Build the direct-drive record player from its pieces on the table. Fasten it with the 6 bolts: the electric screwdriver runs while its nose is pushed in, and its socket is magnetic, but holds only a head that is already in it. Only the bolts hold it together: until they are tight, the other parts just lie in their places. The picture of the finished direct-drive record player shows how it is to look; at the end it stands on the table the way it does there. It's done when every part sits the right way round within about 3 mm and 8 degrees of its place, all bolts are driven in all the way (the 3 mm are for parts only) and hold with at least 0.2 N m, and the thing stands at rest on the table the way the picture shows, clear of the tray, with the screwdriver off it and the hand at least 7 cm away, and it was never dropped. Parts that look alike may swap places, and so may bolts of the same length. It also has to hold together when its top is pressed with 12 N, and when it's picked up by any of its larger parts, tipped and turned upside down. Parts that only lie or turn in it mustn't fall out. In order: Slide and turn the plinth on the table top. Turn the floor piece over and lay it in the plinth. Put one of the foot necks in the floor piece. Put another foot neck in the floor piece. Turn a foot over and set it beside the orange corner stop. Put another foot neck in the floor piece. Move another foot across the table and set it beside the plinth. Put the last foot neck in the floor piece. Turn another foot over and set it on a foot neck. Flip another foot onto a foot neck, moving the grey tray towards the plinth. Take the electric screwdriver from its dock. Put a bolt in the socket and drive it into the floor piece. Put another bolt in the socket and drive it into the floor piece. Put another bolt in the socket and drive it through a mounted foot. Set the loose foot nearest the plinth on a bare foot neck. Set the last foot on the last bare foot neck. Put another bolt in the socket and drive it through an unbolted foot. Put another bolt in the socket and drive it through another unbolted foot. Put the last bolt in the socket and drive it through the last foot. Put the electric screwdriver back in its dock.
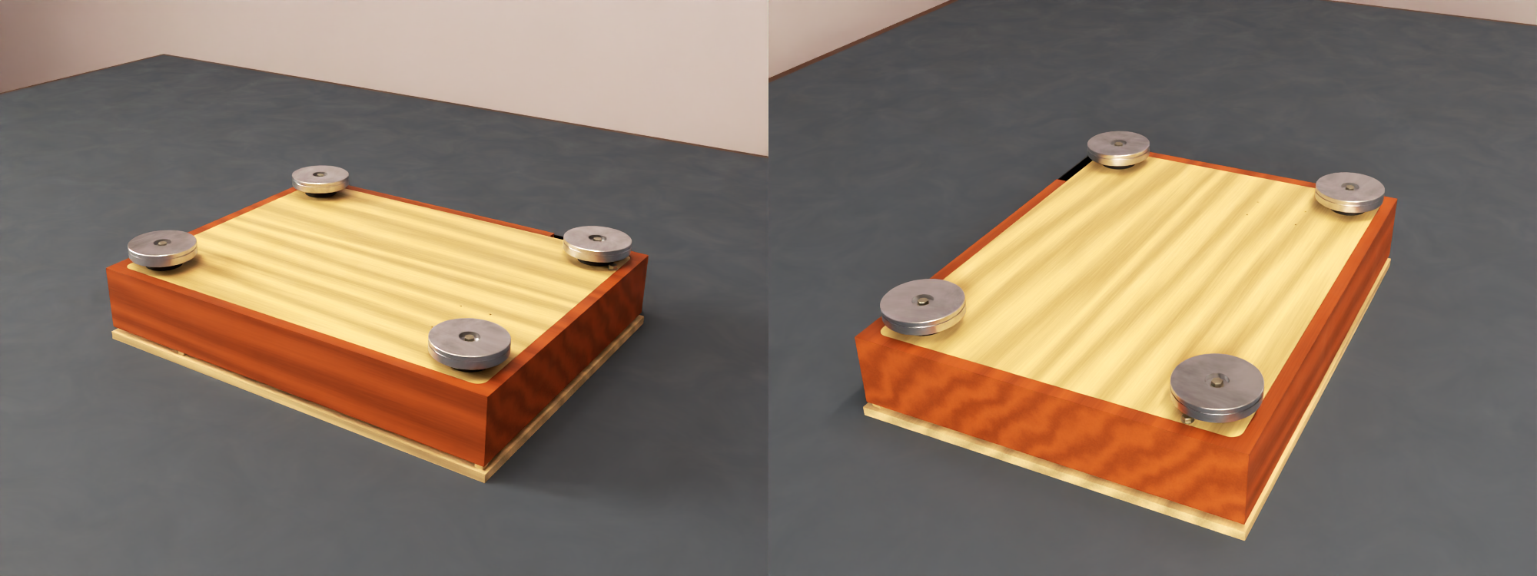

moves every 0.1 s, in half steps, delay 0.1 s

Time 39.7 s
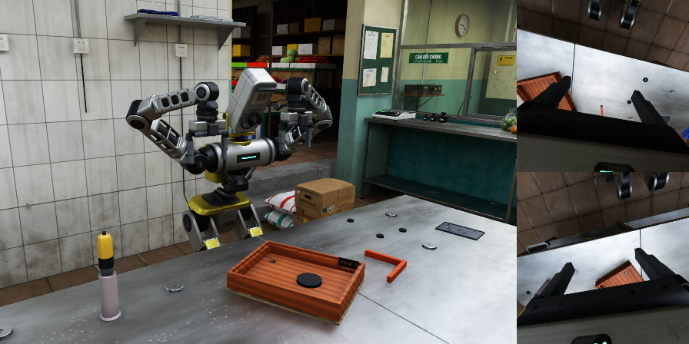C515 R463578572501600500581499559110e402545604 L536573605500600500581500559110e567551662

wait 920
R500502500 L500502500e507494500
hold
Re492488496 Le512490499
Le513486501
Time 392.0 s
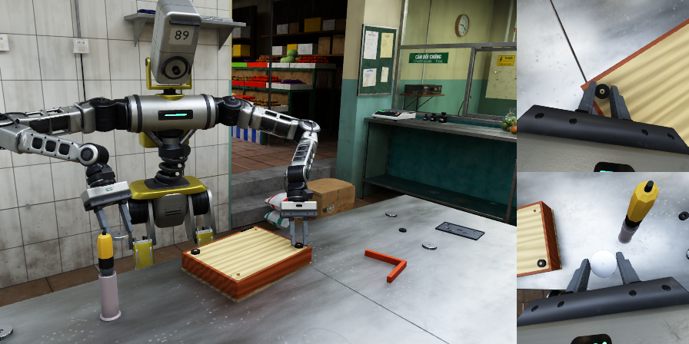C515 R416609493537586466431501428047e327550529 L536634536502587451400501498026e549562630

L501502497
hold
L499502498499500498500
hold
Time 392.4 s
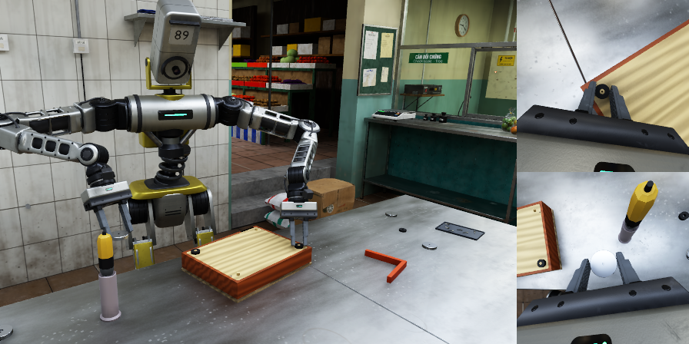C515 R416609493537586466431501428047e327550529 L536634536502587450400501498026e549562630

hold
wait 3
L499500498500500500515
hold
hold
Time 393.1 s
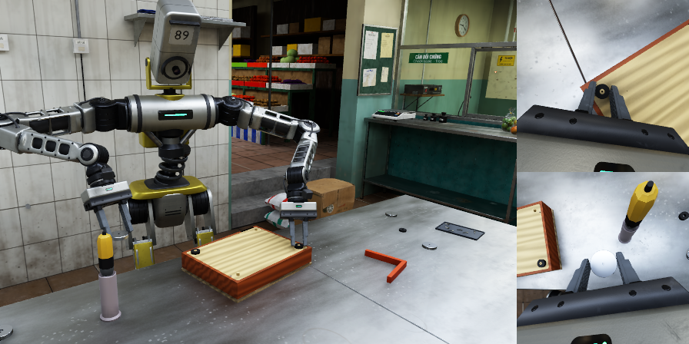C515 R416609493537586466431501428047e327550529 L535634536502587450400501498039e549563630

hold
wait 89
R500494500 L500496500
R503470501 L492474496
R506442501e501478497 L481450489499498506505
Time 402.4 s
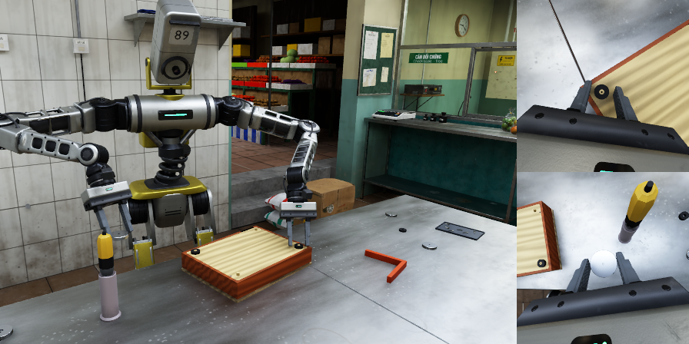C515 R416608493537586466431501428047e327549530 L535633536502587450400501498041e549562630

R506422506 L463442481500484524500
R506410506 L448444477500470543505
R509402506 L435448472500464553500
R511400505 L427454470501464555505
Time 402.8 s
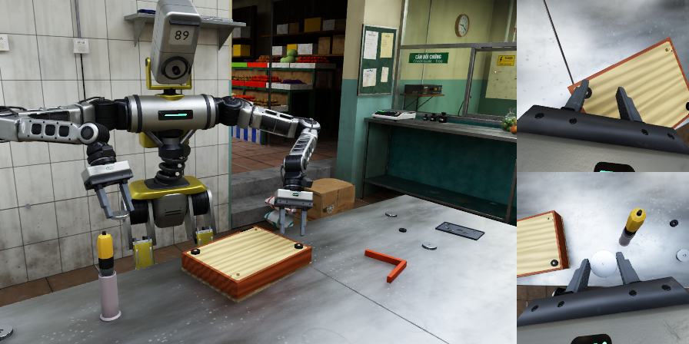C515 R417590493537586466431501428047e327543529 L526621532490585449404479483051e549561628

R512400504 L427458470505464554500e497502473
R516404502503498501500 L433458468508466555505
R520424508513486501500 L434458467509468557500
R523446516526472499500 L434460467512470557505
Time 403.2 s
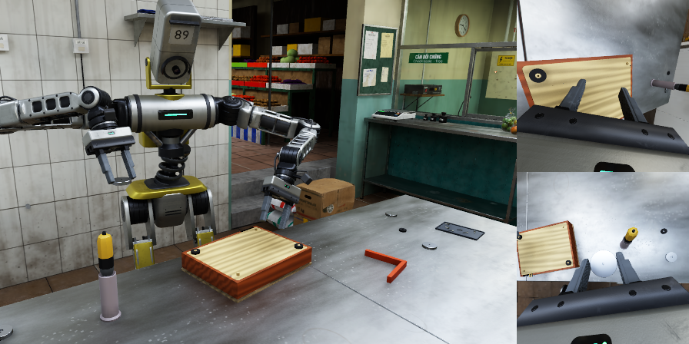C515 R420568495537587468433502426047e332538525 L511611525469579447429444458061e548562622

R527462518536460493500 L433458468516470556500
R531474520540452488500 L434456470518472555505
R535482523541450482500 L434456470519474557500
R538484525539452476500 L435460472521476556503
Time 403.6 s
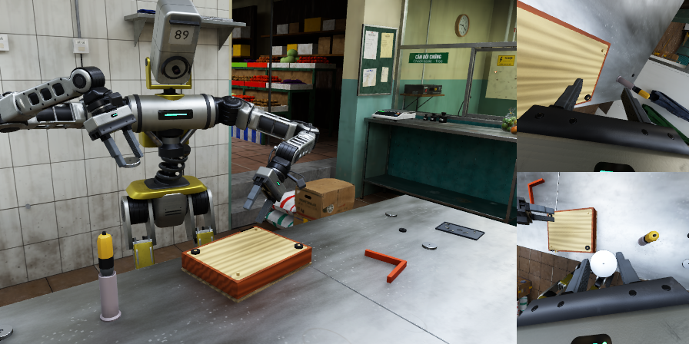C515 R426561499547588506459527413047e339538520 L496602518449568447468428438071e546565614

R540486524539456469500 L442462474520480547500
R540488524538460463500 L455466480517486537500
R537488523536466457500e527532487 L475480488509494520500
R536488521535470452500 L492494496503498508500
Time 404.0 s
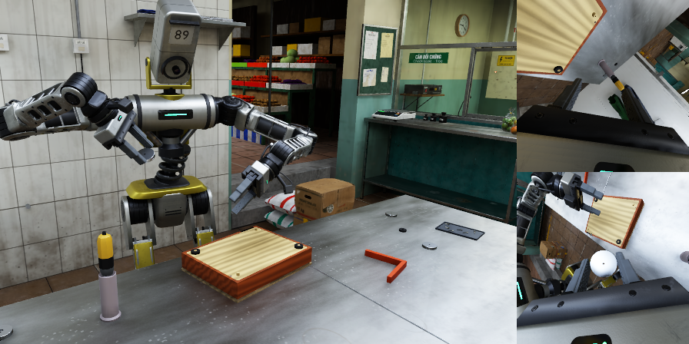C515 R435558504558567546499557418047e346544516 L485594513436557449501433425074e543567609

R535486520535476448500
R536486517534484446500
R535482513532492444500
R535482513533500442500
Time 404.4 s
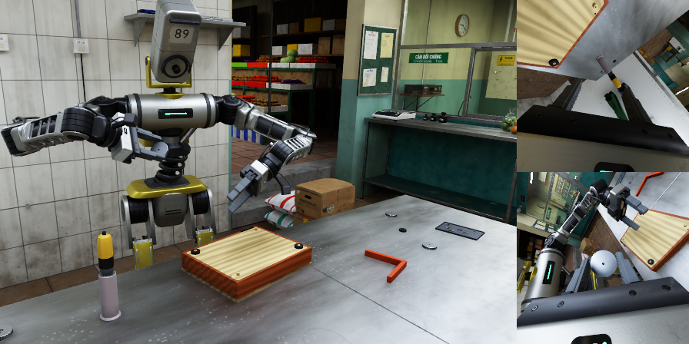C515 R443554508568526568536569437047e351556515 L484594513435556449502434425074e543567609

R536484510531508443500
R537484509532516444500
R537484504533526449500e496570527
R538488503531534453500
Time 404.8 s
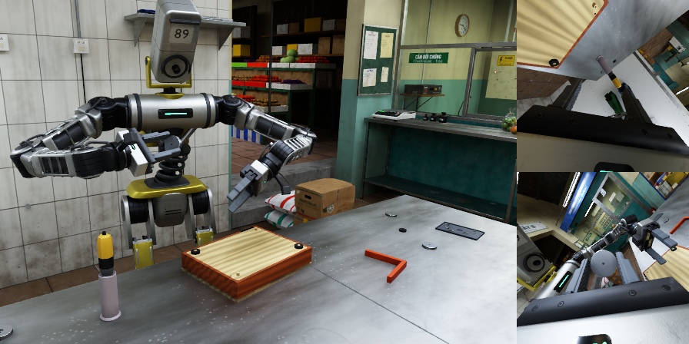C515 R451551510575479563560561449047e352571520 L484594513435556449502433425074e543567609

R542490501531542460500
R545494499531548467500
R545502499532554479500
R545512499533556488500
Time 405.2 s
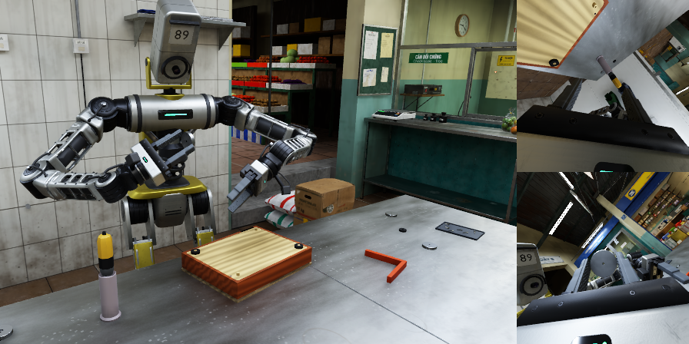C515 R460549509580446528559557442047e354589531 L484594513435556449502433425074e543567609

R539528498531554499500
R534548496527548508500
R523572499517530508500
R518592502
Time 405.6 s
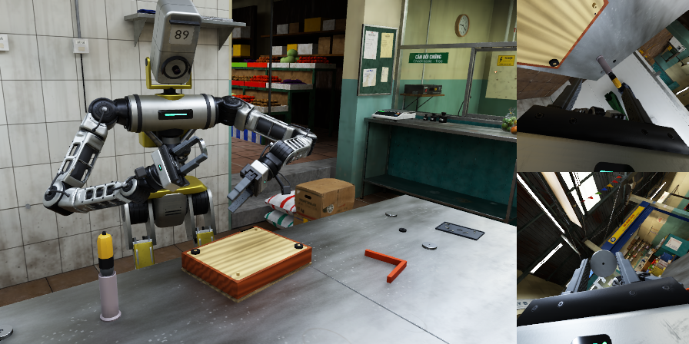C515 R468557509582445485535570438047e360606548 L484594513435556449502433425074e543567609

R517600503
R516600506e516516523
R515598504
R511594502
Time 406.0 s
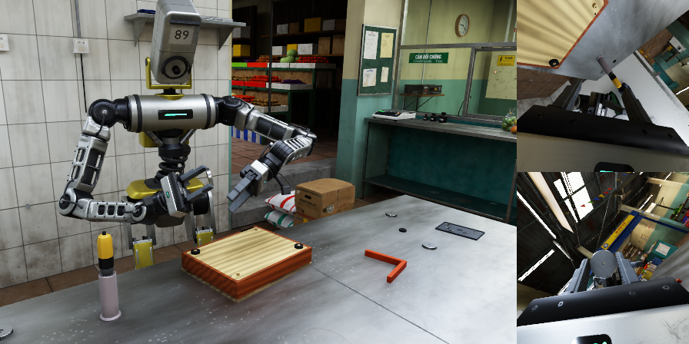C515 R471579510582445483534571438047e364610555 L484594513435556449502433425074e543567609

R508578502
R506558501
R504532499
hold
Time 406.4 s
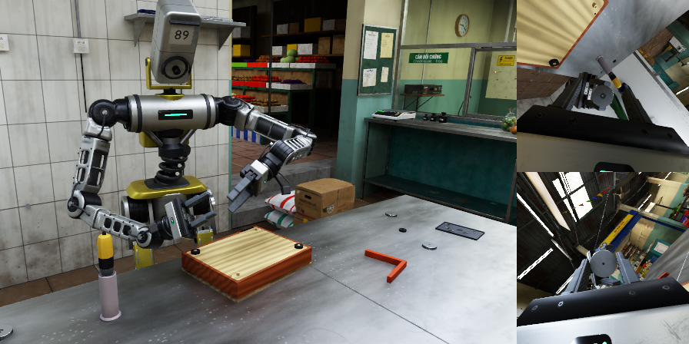C515 R473594510582446483534571438047e368612557 L484594513435556449502433425074e543567609

hold
hold
hold
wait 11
L497502499500500500491
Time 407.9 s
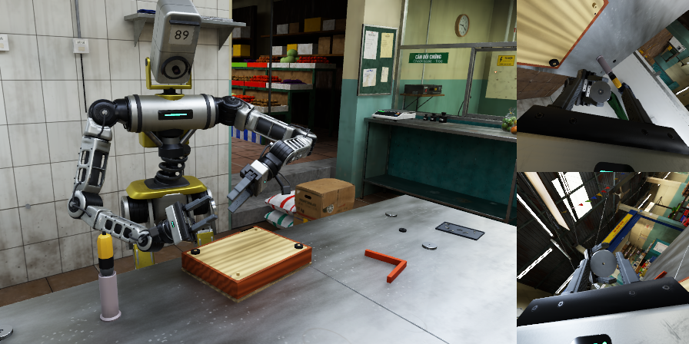C515 R473594510582446483534571438047e368612557 L484594513435556449502433425074e543567609

L481504496
L466506492499500498496
L464506490
L471506493
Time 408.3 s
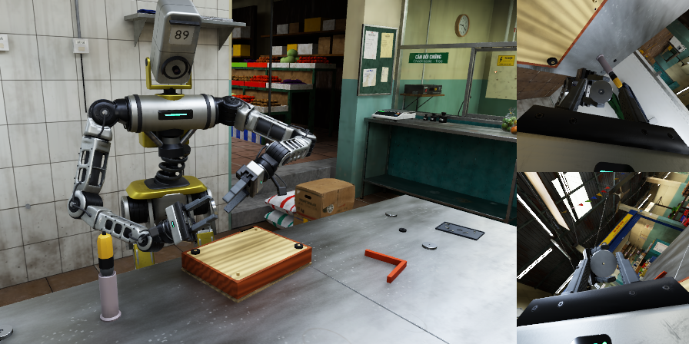C515 R473594510582446483534571438047e368612557 L479595511435556448501433426061e542568606

L479504497
L484502498
L492502498
hold
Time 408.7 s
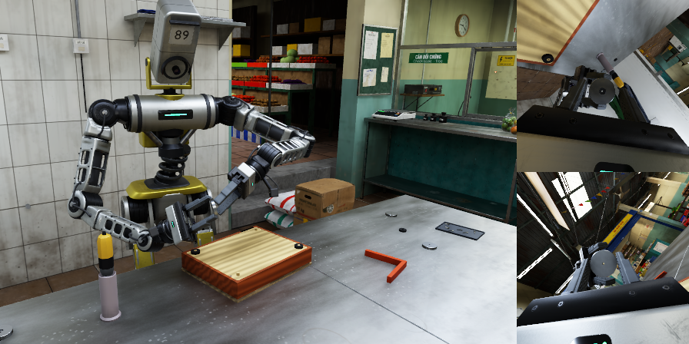C515 R473594510582446483534571438047e368612557 L475596511435556448501433426061e541568604

hold
L500500500500500500460
L500500500500500500460
L500500500500500500460
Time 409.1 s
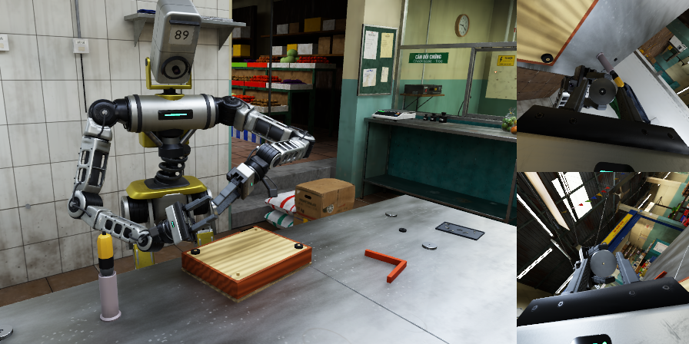C515 R473594510582446483534571438047e368612557 L475596510436556448501433426047e541568604

R500500500 L500500500502500499490
L500500500502500499490
L500500500501500502490
hold
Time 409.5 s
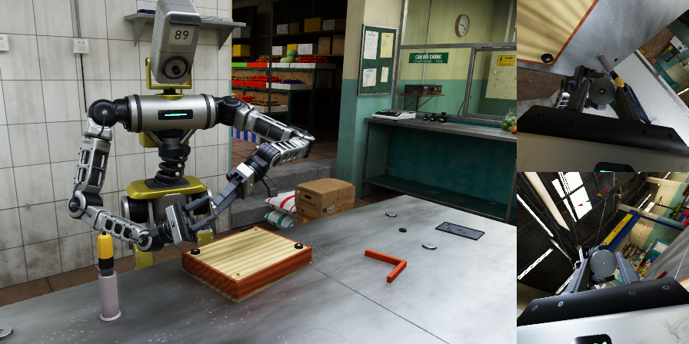C515 R473594510582446483534571438047e368612557 L475596510436556448501433425047e541568604

hold
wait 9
R500500500500500500519
hold
hold
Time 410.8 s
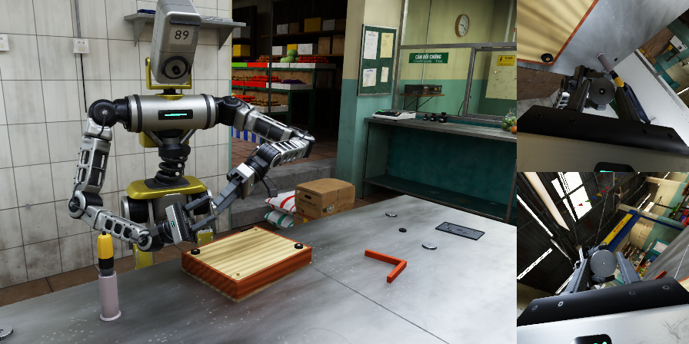C515 R473594510582446483534571438066e368612557 L475596511435556449502434425047e541568604

hold
R492502498
R474506493
R455512487
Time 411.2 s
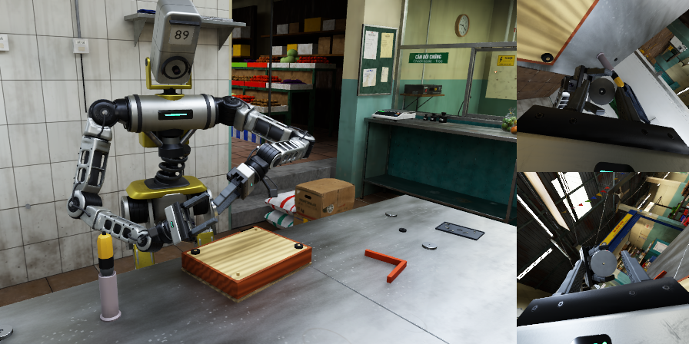C515 R471595509582446483534571438066e366612557 L475596510435556449502434425047e541568604

R440516483
R438516484
R449512489
R464508490
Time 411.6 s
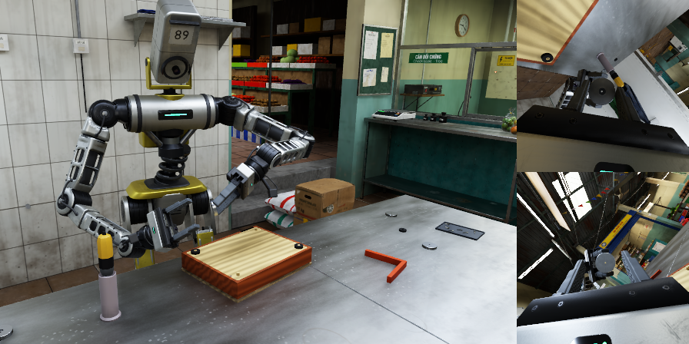C515 R458598506582446483534571438066e357610558 L475596510435556449502434425047e541568604

R483504497
hold
hold
hold
hold
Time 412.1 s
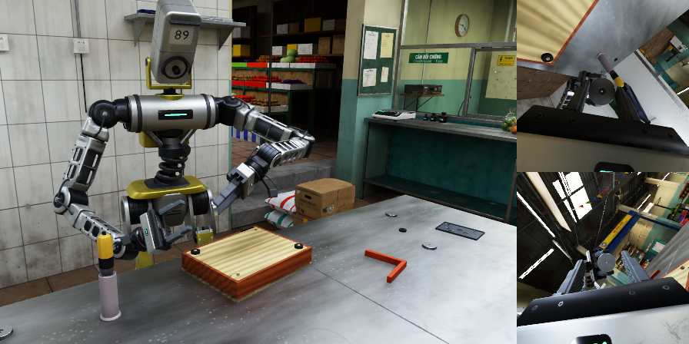C515 R456599506582446483534571438066e356610558 L475596510435556449502434425047e541568604

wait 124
R497486499
R494458499
R492430498e471484486
R489408498
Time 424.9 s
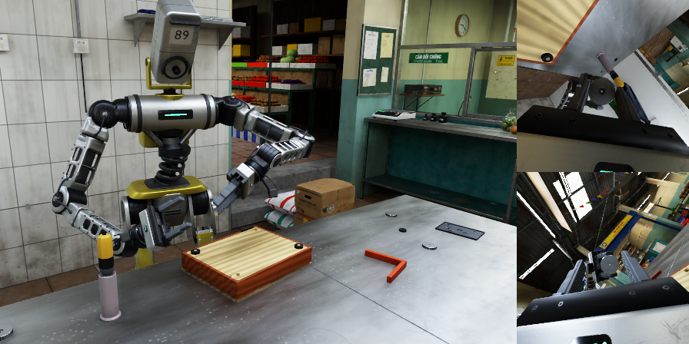C515 R455593505582446483534571438066e352608557 L475596510435556449502434425047e541568604

R489398498
R487400499497498499500
R488416501491486501500
R489448505481462503500
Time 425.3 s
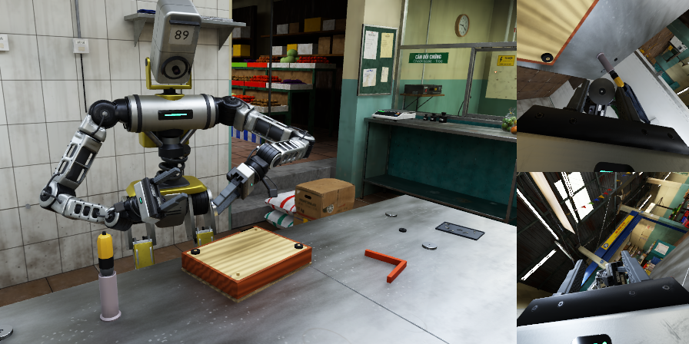C515 R453571505583446485535570438066e346602550 L475596511435556449502434425047e541568604

R487472509472446509500
R482484510470444516500
R478490510468446524500
R472496505466450532500
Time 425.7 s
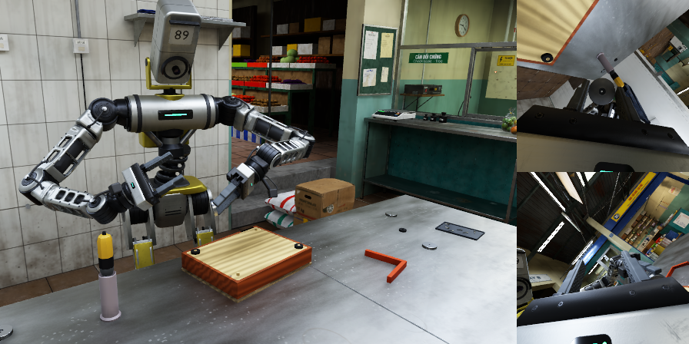C515 R450565507585455528553562441066e345585532 L475596510435556449502434425047e541568604

R467502501466456540500
R463506499468462546500
R464510497467470551500
R469514497465480555500
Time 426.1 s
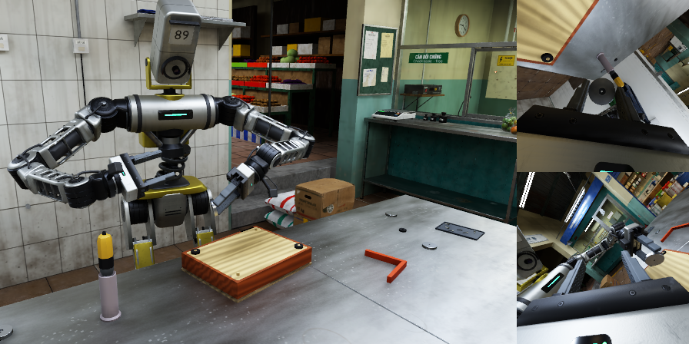C515 R442565507579492561551564443066e346570522 L475596510435556449502434425047e541568604

R471518493465490555500
R472518490465498555500
R471516489463508556500
R471514486462516555500
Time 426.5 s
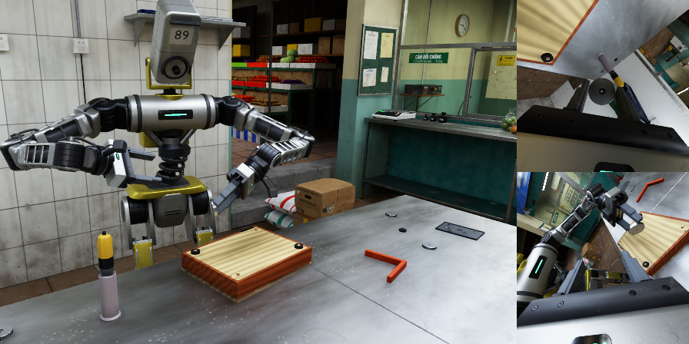C515 R436569506568540561527564428066e344557519 L475596510435556449502434425047e541568604

R468514481463524549500e475446505
R464514476463532545500
R462516475462538540500
R464518476463544535500
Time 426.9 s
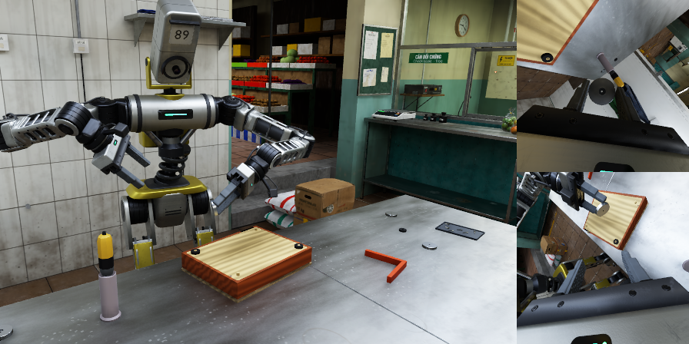C515 R428572501556577531489544411066e337547521 L475596510435556449502434425047e541568604

R467518476463550527500
R473518477463552520500
R477522480465552512500
R478530481466552506500
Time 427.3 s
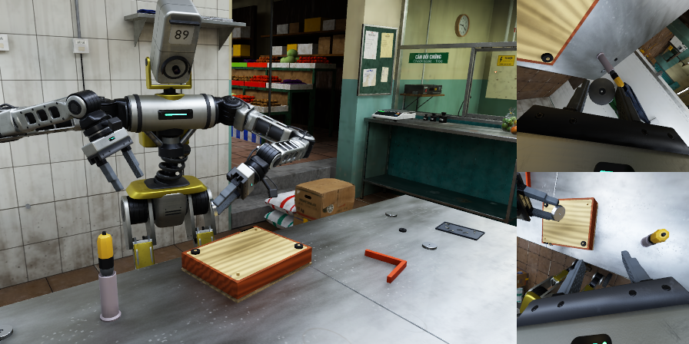C515 R422577496543589489450514414066e331544526 L475596511435556449502434425047e541568604

R479546483473542503500
R482572488487520499500
R487594492
R488600496500500500500
